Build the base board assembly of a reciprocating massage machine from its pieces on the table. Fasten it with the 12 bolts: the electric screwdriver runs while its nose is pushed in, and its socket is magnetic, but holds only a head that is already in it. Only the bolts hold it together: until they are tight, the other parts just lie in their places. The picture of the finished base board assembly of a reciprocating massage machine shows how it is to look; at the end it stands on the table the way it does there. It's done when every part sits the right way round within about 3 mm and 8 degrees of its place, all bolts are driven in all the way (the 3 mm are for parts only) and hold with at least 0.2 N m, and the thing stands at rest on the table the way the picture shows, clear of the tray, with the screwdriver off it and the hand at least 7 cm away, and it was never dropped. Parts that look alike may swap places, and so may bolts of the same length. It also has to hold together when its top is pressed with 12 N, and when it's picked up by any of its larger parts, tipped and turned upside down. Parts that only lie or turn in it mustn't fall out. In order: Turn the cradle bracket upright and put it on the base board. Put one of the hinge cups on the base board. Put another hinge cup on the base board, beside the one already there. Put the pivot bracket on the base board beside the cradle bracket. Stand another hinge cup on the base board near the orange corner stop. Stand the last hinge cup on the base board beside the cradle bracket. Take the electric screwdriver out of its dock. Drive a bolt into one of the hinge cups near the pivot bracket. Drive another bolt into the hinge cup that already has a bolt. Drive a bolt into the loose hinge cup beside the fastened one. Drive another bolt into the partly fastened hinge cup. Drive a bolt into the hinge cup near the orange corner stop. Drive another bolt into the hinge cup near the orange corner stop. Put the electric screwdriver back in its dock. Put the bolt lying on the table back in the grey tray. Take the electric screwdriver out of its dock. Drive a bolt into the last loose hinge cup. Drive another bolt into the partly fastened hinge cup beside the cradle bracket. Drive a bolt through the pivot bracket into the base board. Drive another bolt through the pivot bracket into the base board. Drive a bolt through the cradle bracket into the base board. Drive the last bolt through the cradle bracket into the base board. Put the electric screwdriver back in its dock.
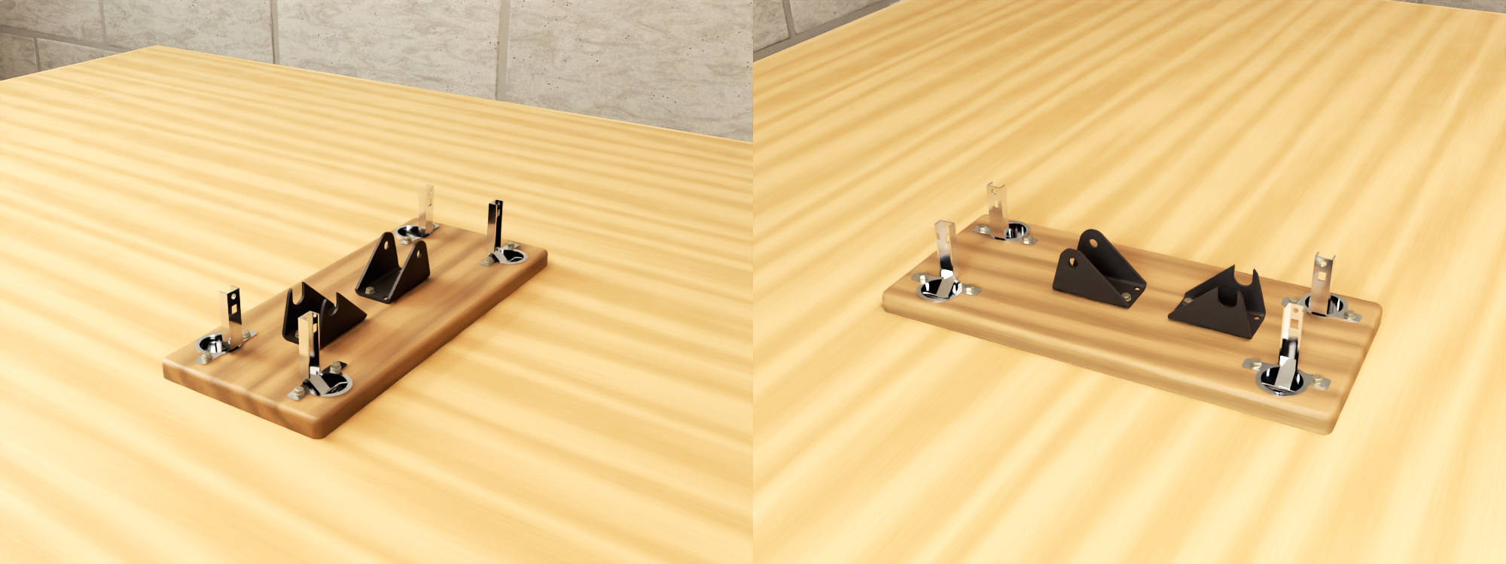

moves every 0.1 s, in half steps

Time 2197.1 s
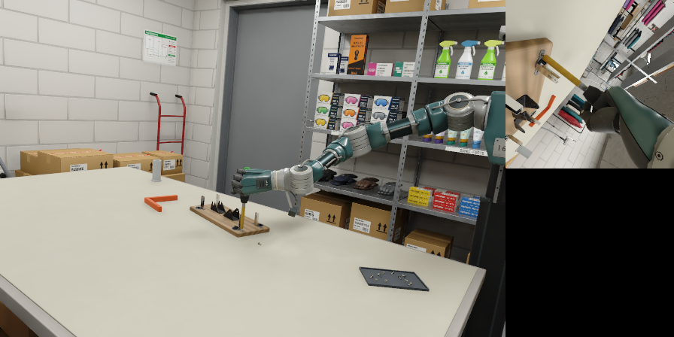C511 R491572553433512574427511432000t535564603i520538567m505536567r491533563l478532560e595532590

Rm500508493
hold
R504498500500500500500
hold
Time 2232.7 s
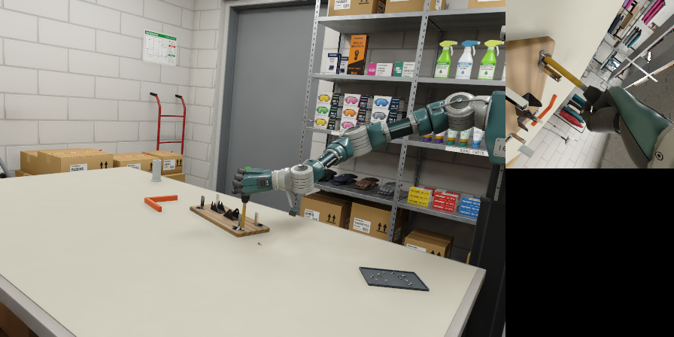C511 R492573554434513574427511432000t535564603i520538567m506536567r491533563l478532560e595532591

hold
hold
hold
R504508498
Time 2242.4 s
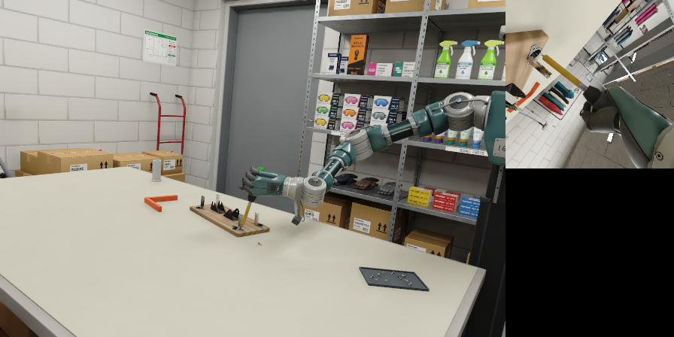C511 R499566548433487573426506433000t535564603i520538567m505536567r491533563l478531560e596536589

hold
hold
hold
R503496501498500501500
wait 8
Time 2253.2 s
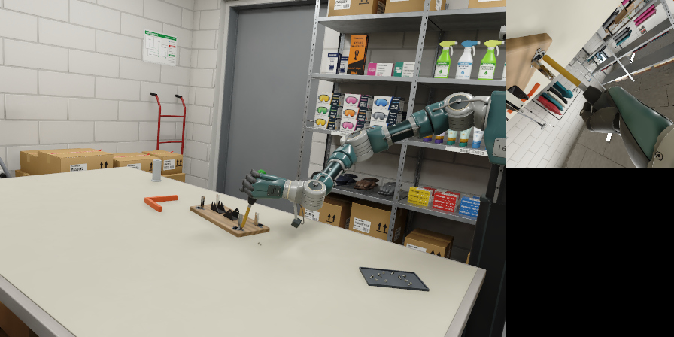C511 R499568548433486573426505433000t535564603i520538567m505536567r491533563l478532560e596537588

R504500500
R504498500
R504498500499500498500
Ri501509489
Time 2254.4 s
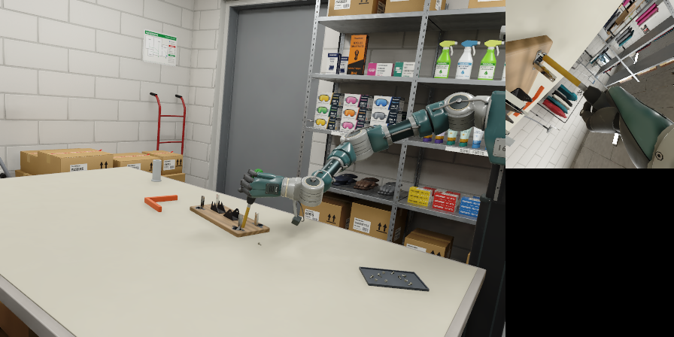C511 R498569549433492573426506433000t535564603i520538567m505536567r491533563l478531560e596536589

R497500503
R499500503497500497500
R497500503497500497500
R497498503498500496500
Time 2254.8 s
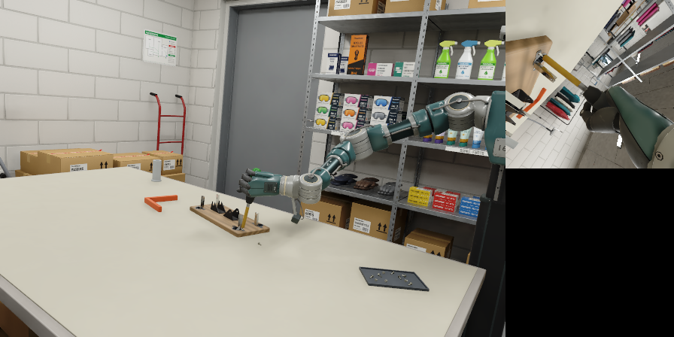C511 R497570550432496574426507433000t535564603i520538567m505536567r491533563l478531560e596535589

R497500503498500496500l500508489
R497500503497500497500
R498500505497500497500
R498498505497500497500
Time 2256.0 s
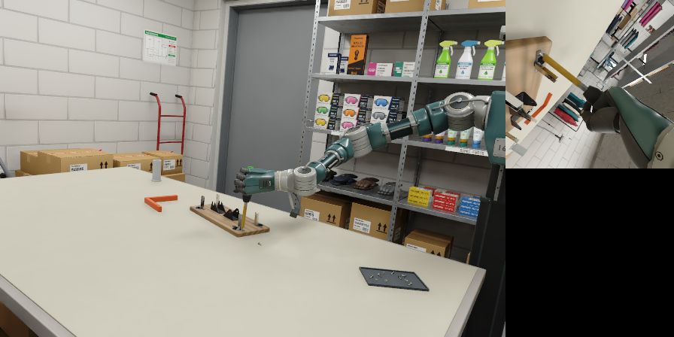C511 R493571552432507573428510432000t535564603i520538567m505536567r491533563l478531560e595533590

R497500503498500496500
R499500503499500498500
R499500503499500498500i500509489
hold
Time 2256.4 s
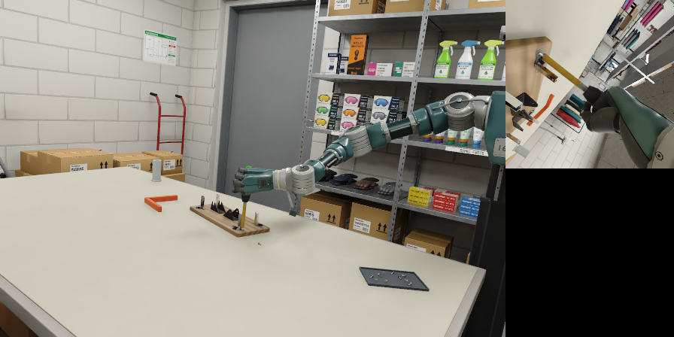C511 R492571553433510573428511432000t535564603i520538567m505536567r491533563l478531560e595533590

R503498501
hold
hold
hold
Ri501509489
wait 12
Rl501509488
hold
hold
hold
hold
hold
hold
hold
hold
hold
hold
Rl500508489
hold
hold
hold
R503496501
R503494501
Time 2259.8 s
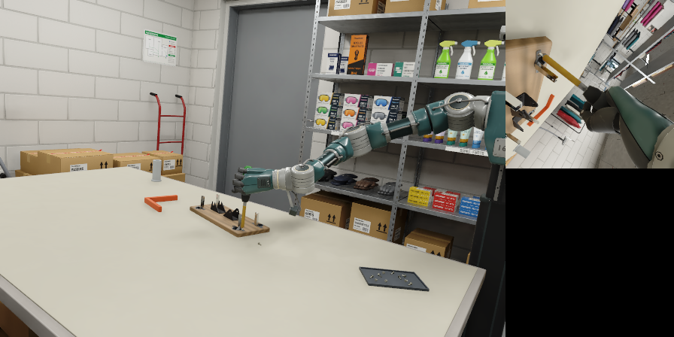C511 R492571553433510573428512432000t535564603i520538567m505536567r491533563l478532560e595532591

R503490501
R504486500501500502500
R510484498502500506500
R515486494505500511500
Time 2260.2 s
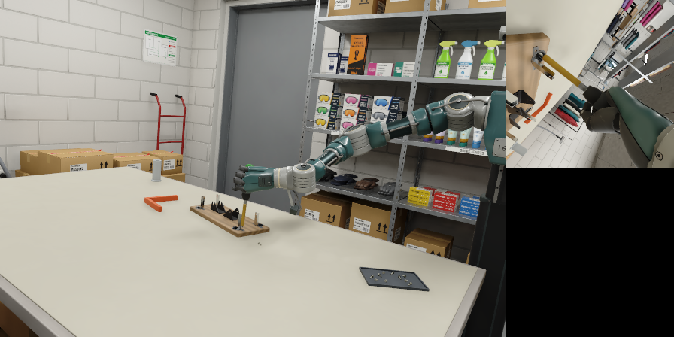C511 R493569552432507573427511432000t535564603i520538567m505536567r491533563l478532560e595532591

R519490490508500514500
R522492486509500516500
R525492487510500518500
R524492490510500518500
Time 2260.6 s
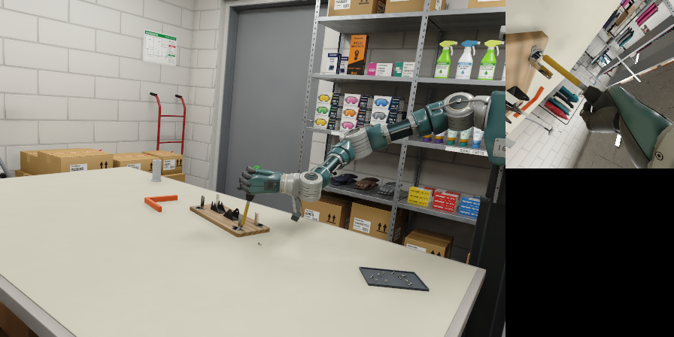C511 R497567550432493573427506432000t535564603i520538567m505536567r491533563l478532560e596534590

R520494491508502514500
R514496492506502508500
R507496497502500506500
R504496500501500502500
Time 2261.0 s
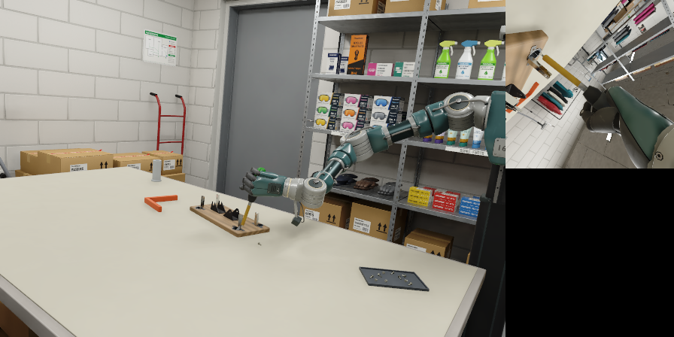C511 R499567548433486573426504433000t535564603i520538567m505536567r491533563l478532560e596536589

hold
hold
hold
hold
hold
Ri501509490
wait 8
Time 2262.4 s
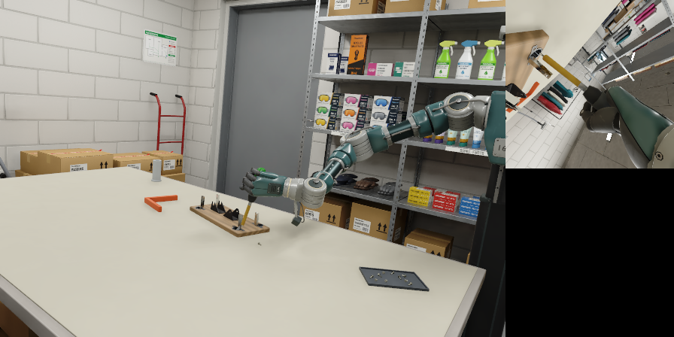C511 R499567548433486573426505433000t535564603i520538567m505536567r491533563l478532560e596536589

Ri501509489
hold
hold
hold
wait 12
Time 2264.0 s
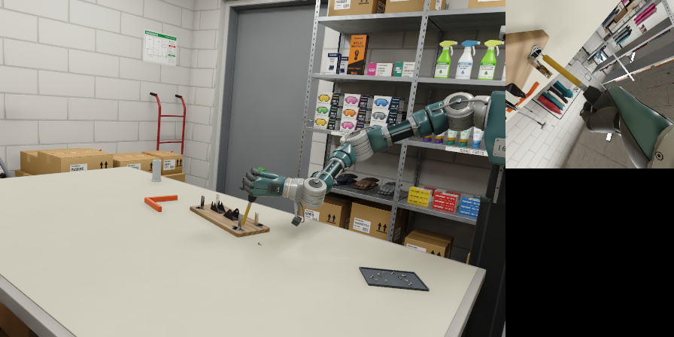C511 R499567548433486573426505433000t535564603i520538567m505536567r491533563l478532560e596536589

Rl500508489
hold
hold
hold
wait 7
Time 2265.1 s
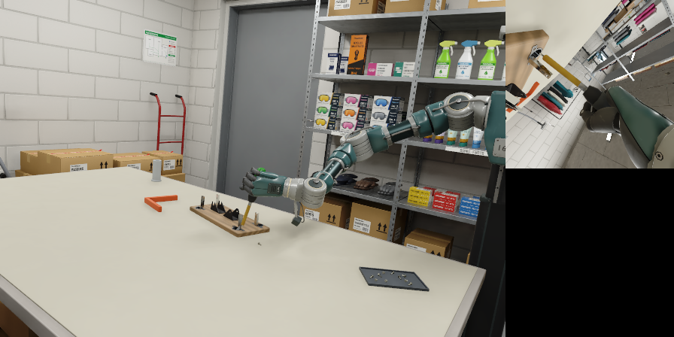C511 R499567548433486573426505433000t535564603i520538567m505536567r491533563l478532560e596536589

hold
Ri500508489
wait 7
Rl500508488
hold
hold
hold
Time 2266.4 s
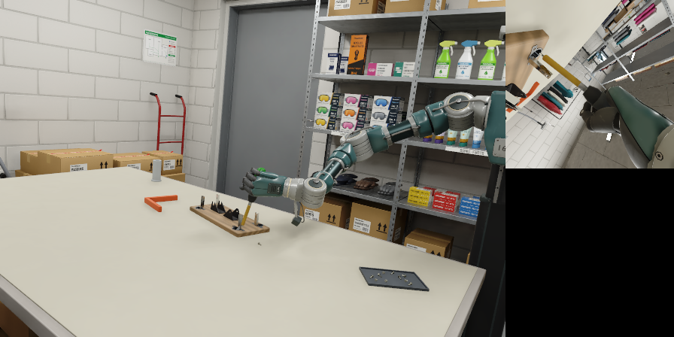C511 R499567548433486573426505433000t535564603i520538567m505536567r491533563l478531560e596536589

hold
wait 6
Rl501509488
hold
Ri501508489
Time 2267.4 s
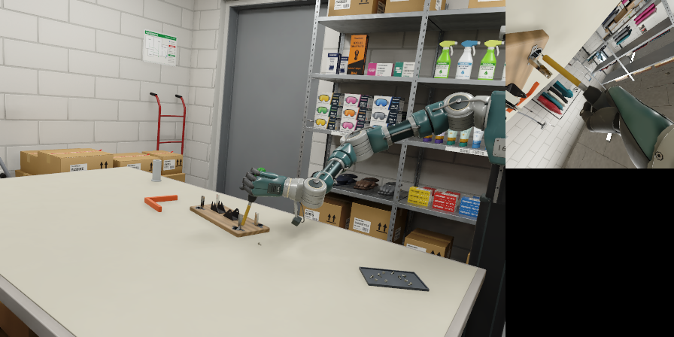C511 R499567548433486573426505433000t535564603i520538567m505536567r491533563l478532560e596536589

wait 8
Rl500508489
hold
hold
hold
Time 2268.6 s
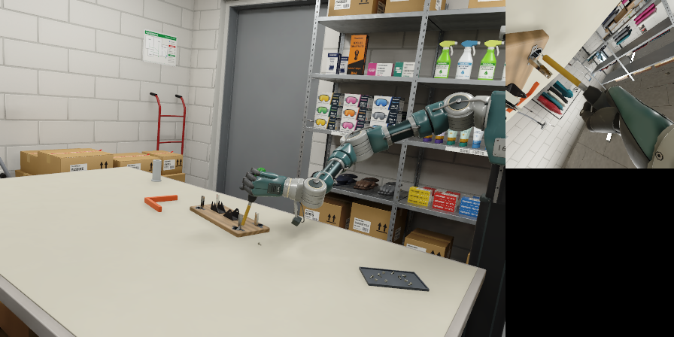C511 R499567548433486573426505433000t535564603i520538567m505536567r491533563l478532560e596536589

hold
hold
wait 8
Rr498511492
hold
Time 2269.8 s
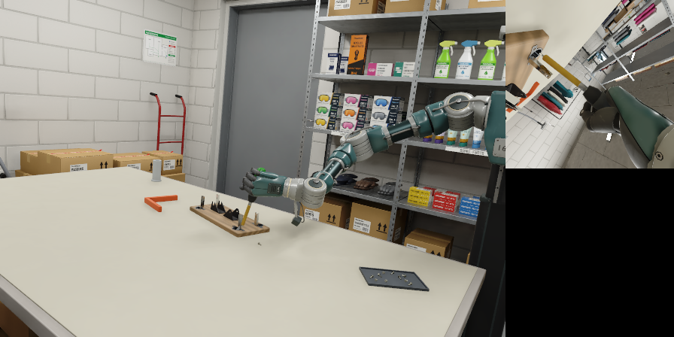C511 R499567548433486573426505433000t535564603i520538567m505536567r491533563l478532560e596536589

Ri500508488
hold
hold
Rl500508488
Rr499511491
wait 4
Ri501509489
hold
hold
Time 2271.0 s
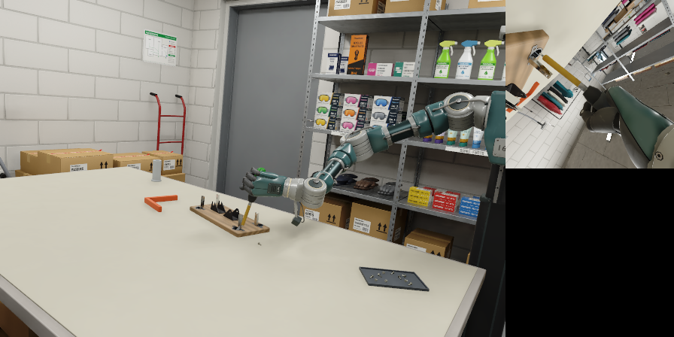C511 R499567548433486573426505433000t535564603i520538567m505536567r490533563l478531560e596536589

hold
Rr499511491
hold
hold
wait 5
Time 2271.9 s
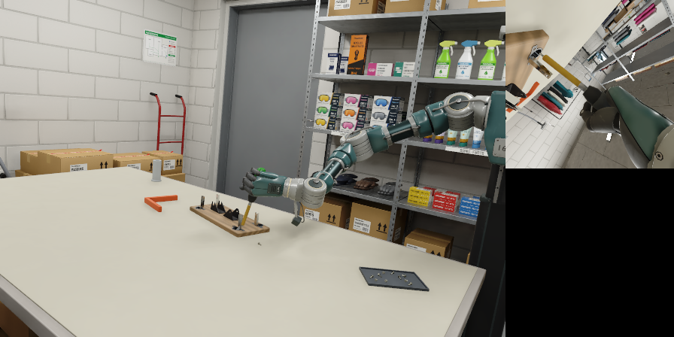C511 R499567548433486573426505433000t535564603i520538567m505536567r491533563l478531560e596536589

hold
hold
hold
hold
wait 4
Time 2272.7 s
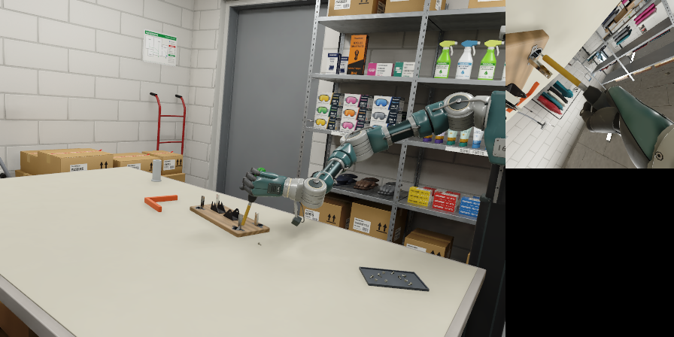C511 R499567548433486573426505433000t535564603i520538567m505536567r491533563l478531560e596536589

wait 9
Rl501509488
hold
hold
hold
hold
hold
hold
Rl500508488
hold
hold
hold
hold
hold
hold
hold
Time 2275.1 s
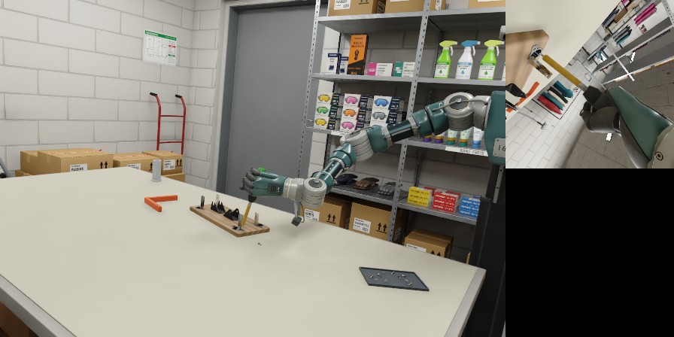C511 R499567548433486573426505433000t535564603i520538567m505536567r491533563l478532560e596536589

hold
Ri501509490
Rr499510491
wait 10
Ri500509489
hold
hold
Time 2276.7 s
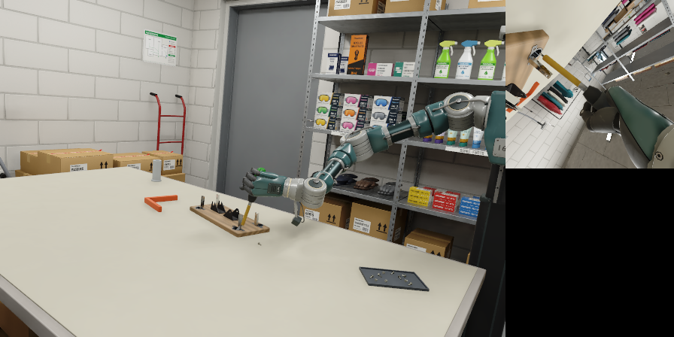C511 R499567548433486573426505433000t535564603i520538567m505536567r491533563l478532560e596536589

hold
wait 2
R503498501
R505504502
R505506502i501509489
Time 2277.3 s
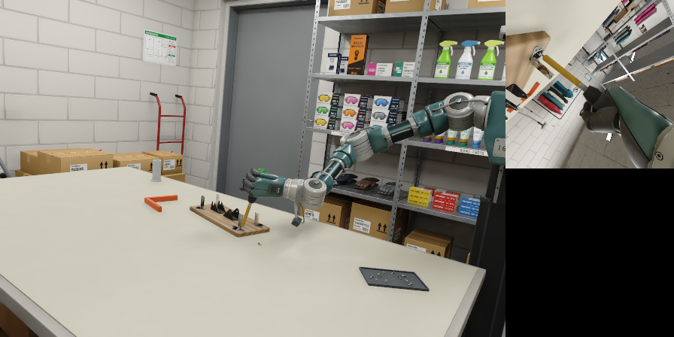C511 R499567549433486573426505433000t535564603i520538567m505536567r491533563l478532560e596537589

R504506500
R504504500
hold
R504498500
R504498500
hold
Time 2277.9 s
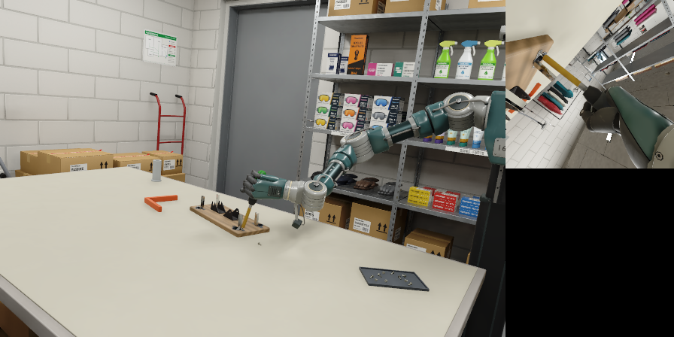C511 R500569548433486573426505433000t535564603i520538567m505536567r491533563l478532560e597537588

R501498502499500498500
R499498503497500497500
R499496503496500495500
R499496503496500495500
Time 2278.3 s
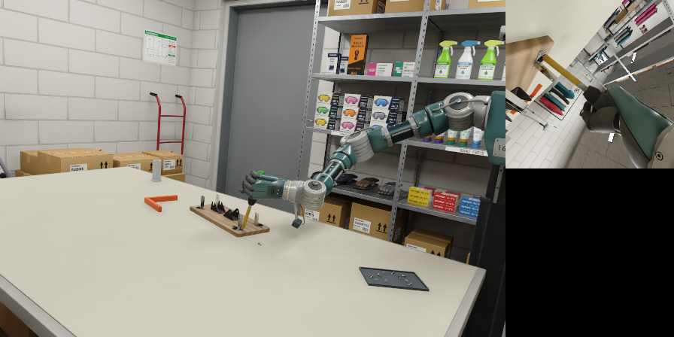C511 R499569549433488573426505433000t535564603i520538567m505536567r491533563l478532560e597537589

R497496503496500495500
R497498503
R497498503498500496500
R497498503496500495500
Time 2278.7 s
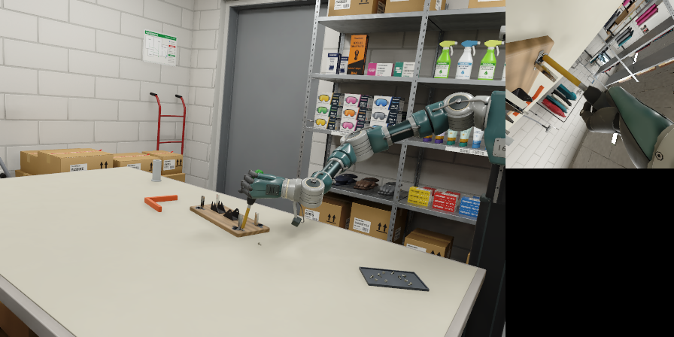C511 R498570549433491573426506433000t535564603i520538567m505536567r491533563l478532560e596536589

R497496503496500495500
R499496503496500495500
R497496503i501508489e495492498
R497496503498500496500
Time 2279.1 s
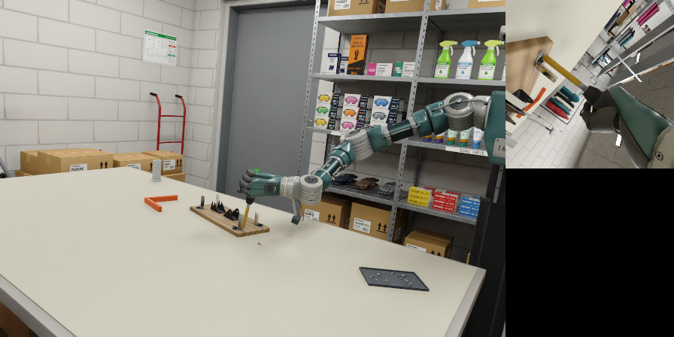C511 R497570550432495574426507433000t535564603i520538567m505536567r491533563l478532560e596535589

R498496505498500494500
R498498505496500495500
R497498503496500495500
R497498503496500495500
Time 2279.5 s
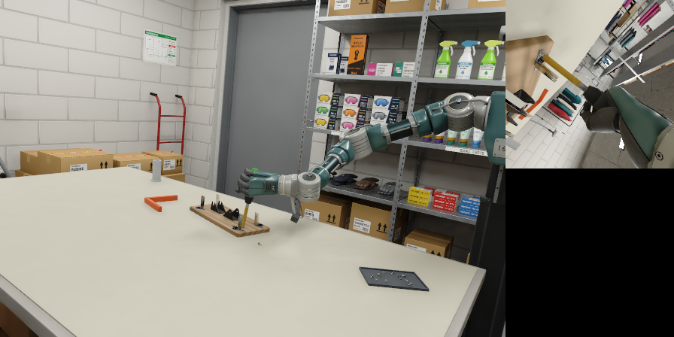C511 R496570551432499574427508433000t535564603i520538567m505536567r491533563l478532560e595534590

R497498503497500497500
R499498503497500497500r499511491
R499498503496500495500m500508492l500508489
R497498503
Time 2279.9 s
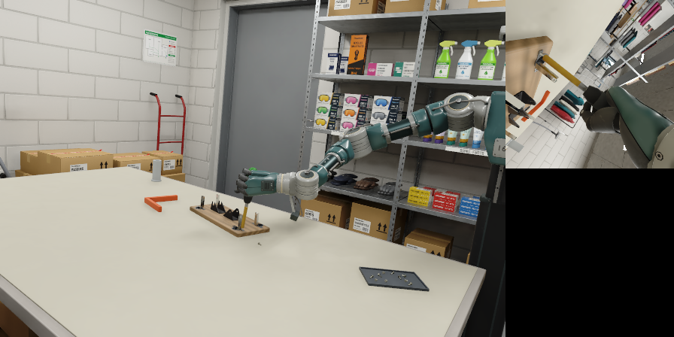C511 R494571551432502574427509433000t535564603i520538567m506536567r491533563l478532560e595534590

R497498503498500496500
R497498503498500494500
R497496503496500495500
R497496503497500497500m500508493
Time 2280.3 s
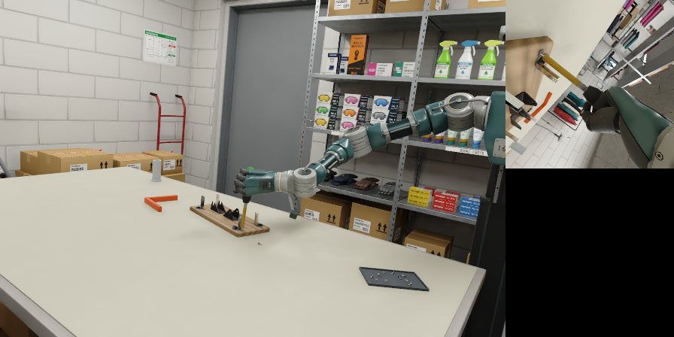C511 R493571552433505574427511432000t535564603i520538567m506536567r491533563l478531560e595533590

R499498503497500497500
R499498503497500497500
R499498503497500497500
R499498503
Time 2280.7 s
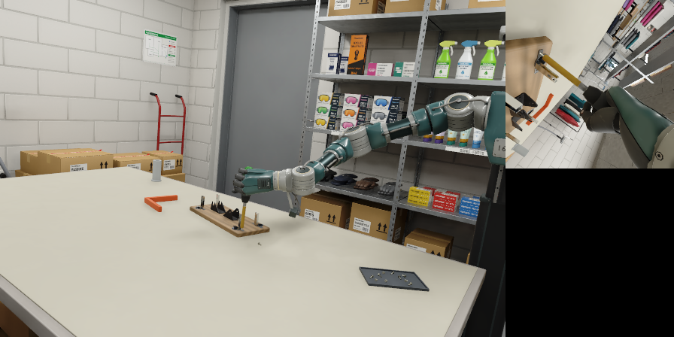C511 R492571552433509573427511432000t535564603i520538567m506536567r491533563l478531560e595533590

R501496502499500498500
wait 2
Rl500508488
Ri500509489
hold
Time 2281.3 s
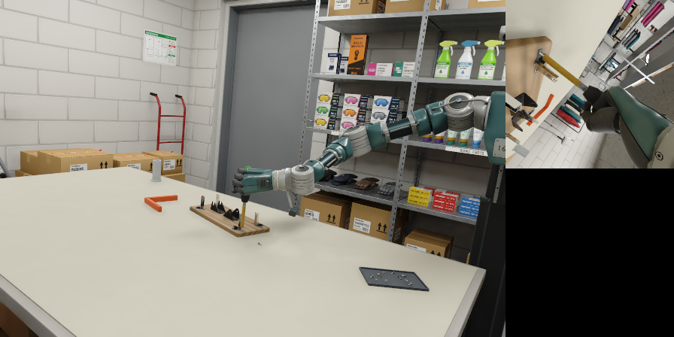C511 R492571552433509573428512432000t535564603i520538567m506536567r491533563l478531560e595532590

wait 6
Rr498511492
hold
hold
hold
hold
Rm499508494
hold
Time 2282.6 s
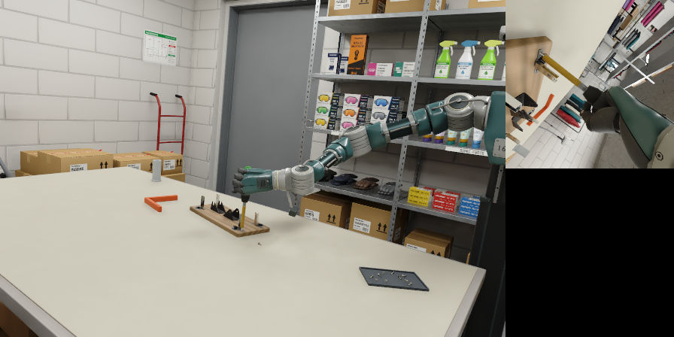C511 R492571552433509573428512432000t535564603i520538567m505536567r490533563l478531560e595532590

Rr499511491
Ri501509489
Rm500508493
Rl501509488
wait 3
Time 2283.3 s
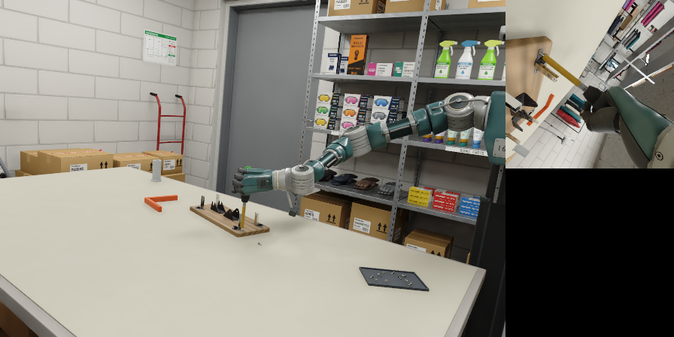C511 R492571552433509573428512432000t535564603i520538567m505537567r491533563l478532560e595532590

hold
hold
hold
Rr499510491
